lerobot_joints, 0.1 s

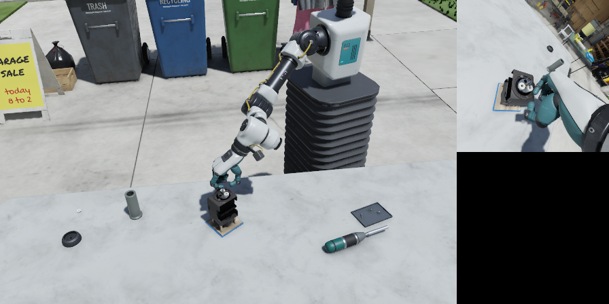R joints 29 51 76 10 -97 75, 423 -675 891, 0 0 -100, -6 -100 0, 9, tips 18 30 106, 18 64 108, 6 44 74, -10 40 66, -22 39 60. Torso joints 288. Base. Camera 1380 -965 1750, -78 25 -58, 34 94 -6
{"j1.pos": 28.7, "j2.pos": 51.0, "j3.pos": 75.6, "j4.pos": 10.4, "j5.pos": -96.7, "j6.pos": 74.9, "grip.pos": 9, "thumb_x.pos": 18.0, "thumb_y.pos": 30.2, "thumb_z.pos": 106.4, "index_x.pos": 17.5, "index_y.pos": 64.2, "index_z.pos": 108.0, "middle_x.pos": 6.5, "middle_y.pos": 43.5, "middle_z.pos": 74.0, "ring_x.pos": -9.8, "ring_y.pos": 39.8, "ring_z.pos": 65.6, "little_x.pos": -21.6, "little_y.pos": 38.7, "little_z.pos": 59.9, "t1.pos": 287.8, "forward.pos": 0.0, "left.pos": 0.0, "turn_left.pos": 0.0}

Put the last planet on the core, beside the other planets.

{"j1.pos": 29.0, "j2.pos": 51.2, "j3.pos": 75.9, "j4.pos": 10.4, "j5.pos": -97.2, "j6.pos": 74.7, "grip.pos": 9, "thumb_x.pos": 17.9, "thumb_y.pos": 30.2, "thumb_z.pos": 106.3, "index_x.pos": 17.3, "index_y.pos": 63.9, "index_z.pos": 107.9, "middle_x.pos": 6.4, "middle_y.pos": 43.6, "middle_z.pos": 74.2, "ring_x.pos": -9.8, "ring_y.pos": 39.9, "ring_z.pos": 65.7, "little_x.pos": -21.5, "little_y.pos": 38.7, "little_z.pos": 60.0, "t1.pos": 287.8, "forward.pos": 0.0, "left.pos": 0.0, "turn_left.pos": 0.0}
